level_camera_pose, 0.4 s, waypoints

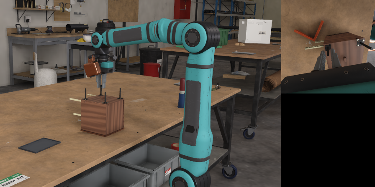R -182 352 1787, -1 100 1, 88 1 -48, 18. Base. Camera 555, 1 21 98, 100 -3 0
R454588697499600501588501452018 B500500500

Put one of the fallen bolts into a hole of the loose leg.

R454583697
